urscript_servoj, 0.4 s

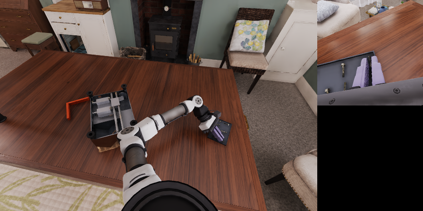R joints -40 58 89 84 68 78 75, 675 -221 21, -43 -70 -57, -89 44 14, 8. Torso joints 653. Base. Head 11 48. Camera 247 15 683, 66 13 -74, 19 -98 0
servoj([-0.6921, 1.0056, 1.5531, 1.4732, 1.1797, 1.3619, 1.3008])
rq_move(236)
set_torso([0.653])
set_base([0.000, 0.000, 0.0000])
set_head([0.1889, 0.8388])

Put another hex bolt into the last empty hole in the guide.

servoj([-0.7569, 1.0494, 1.5542, 1.5471, 1.1789, 1.3881, 1.2496])
rq_move(254)
